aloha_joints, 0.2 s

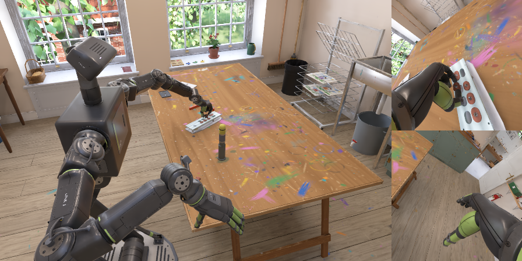R joints 52 82 -37 118 -107 75 -146, 444 -376 321, 0 0 -100, 100 0 0, 96, tips 15 -12 123, 21 106 124, 4 106 125, -13 107 122, -28 104 102. L joints 73 66 -121 44 90 -19 43, 454 716 44, 0 3 -100, -68 -73 -2, 10, tips 17 -29 107, 18 -64 109, 7 -44 69, -10 -41 61, -21 -40 56. Torso joints 459. Base. Camera 397 -891 980, -1 84 -55, 100 -1 -3
[1.267, 1.160, -2.120, 0.770, 1.579, -0.335, 0.758, 0.11, 0.017, -0.029, 0.107, 0.018, -0.064, 0.109, 0.007, -0.044, 0.069, -0.010, -0.041, 0.061, -0.021, -0.040, 0.056, 0.910, 1.435, -0.645, 2.060, -1.873, 1.306, -2.550, 1.00, 0.015, -0.012, 0.123, 0.021, 0.106, 0.124, 0.004, 0.106, 0.125, -0.013, 0.107, 0.122, -0.028, 0.104, 0.102, 0.459, 0.000, 0.000, 0.000]

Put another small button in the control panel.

[1.261, 1.180, -2.106, 0.816, 1.434, -0.316, 0.910, 0.00, 0.017, -0.031, 0.105, 0.019, -0.058, 0.106, 0.007, -0.044, 0.069, -0.010, -0.041, 0.061, -0.021, -0.040, 0.055, 0.917, 1.433, -0.641, 2.058, -1.869, 1.316, -2.552, 1.00, 0.015, -0.012, 0.123, 0.021, 0.106, 0.124, 0.004, 0.106, 0.125, -0.013, 0.107, 0.122, -0.028, 0.104, 0.102, 0.456, 0.000, 0.000, 0.000]
